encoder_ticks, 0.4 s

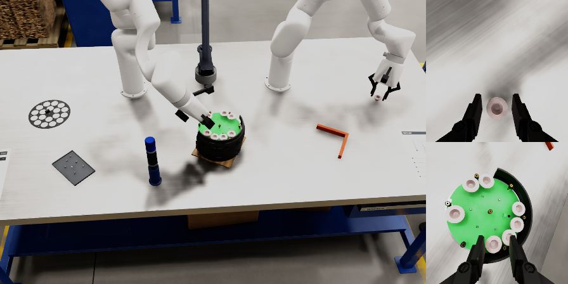R joints 2 1 25 131 45 45 -130, 448 -34 178, -5 55 -84, 82 50 27, 36. L joints -67 23 -15 121 36 57 -144, 199 753 41, 36 -27 -89, -60 -80 0, 44. Camera 1558 -116 1337, -65 7 -75, 8 100 2
2075,2059,2330,3533,2564,2560,564,36,1280,2312,1880,3424,2453,2691,413,44

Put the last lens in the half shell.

2075,2059,2330,3533,2564,2560,564,36,1280,2314,1881,3422,2451,2693,410,16
